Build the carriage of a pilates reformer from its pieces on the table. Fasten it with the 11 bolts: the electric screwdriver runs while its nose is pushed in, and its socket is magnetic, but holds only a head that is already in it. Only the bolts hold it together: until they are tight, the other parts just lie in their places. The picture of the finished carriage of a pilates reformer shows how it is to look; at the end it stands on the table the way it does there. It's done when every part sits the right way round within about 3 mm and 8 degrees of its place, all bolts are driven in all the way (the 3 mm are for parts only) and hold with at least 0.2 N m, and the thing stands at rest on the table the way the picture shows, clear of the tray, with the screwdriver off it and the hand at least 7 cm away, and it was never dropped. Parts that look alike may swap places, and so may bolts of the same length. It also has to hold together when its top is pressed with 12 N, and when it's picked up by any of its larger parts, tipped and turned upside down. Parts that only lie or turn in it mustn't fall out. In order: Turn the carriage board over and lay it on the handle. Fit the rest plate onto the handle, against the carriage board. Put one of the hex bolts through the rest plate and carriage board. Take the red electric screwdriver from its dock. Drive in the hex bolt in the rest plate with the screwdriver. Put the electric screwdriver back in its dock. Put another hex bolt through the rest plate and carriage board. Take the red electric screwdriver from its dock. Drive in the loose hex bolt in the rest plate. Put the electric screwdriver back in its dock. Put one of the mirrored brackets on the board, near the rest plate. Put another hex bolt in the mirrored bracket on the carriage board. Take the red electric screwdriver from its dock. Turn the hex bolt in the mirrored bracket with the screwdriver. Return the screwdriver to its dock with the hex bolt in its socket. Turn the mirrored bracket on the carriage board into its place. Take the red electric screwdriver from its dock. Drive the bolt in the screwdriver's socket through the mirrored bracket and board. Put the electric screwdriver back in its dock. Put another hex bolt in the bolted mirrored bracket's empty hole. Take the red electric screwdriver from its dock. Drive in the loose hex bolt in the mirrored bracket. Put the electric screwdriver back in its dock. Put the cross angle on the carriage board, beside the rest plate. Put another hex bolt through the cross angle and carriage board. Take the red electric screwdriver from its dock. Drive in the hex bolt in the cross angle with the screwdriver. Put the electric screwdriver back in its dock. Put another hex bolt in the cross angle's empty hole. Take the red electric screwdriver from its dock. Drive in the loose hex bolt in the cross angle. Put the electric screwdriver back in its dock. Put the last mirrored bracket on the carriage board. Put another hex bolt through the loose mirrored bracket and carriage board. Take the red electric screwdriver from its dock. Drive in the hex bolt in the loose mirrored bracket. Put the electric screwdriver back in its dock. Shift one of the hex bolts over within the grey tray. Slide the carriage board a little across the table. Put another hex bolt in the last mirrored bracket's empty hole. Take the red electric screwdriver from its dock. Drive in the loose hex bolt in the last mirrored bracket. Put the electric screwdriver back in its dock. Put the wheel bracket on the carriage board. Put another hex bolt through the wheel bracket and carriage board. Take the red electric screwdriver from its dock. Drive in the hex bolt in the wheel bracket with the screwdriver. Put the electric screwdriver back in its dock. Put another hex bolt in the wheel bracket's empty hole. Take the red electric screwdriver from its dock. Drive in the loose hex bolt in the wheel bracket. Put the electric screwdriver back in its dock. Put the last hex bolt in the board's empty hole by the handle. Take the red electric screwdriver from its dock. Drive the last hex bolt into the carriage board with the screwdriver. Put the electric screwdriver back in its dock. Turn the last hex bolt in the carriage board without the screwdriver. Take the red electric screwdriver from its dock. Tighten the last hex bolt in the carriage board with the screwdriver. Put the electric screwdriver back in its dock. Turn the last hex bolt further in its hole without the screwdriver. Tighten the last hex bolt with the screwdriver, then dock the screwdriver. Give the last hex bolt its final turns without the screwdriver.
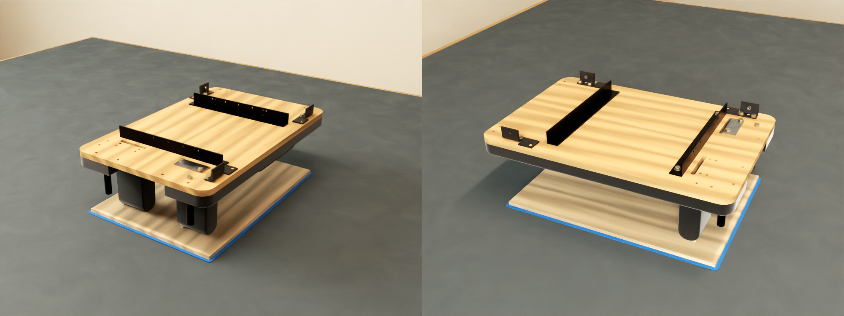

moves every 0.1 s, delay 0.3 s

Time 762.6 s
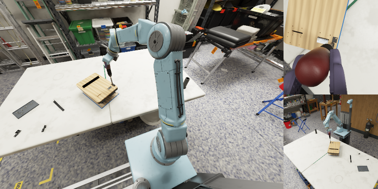C552 R444595394450586507523505597034e521532330

hold
hold
hold
hold
hold
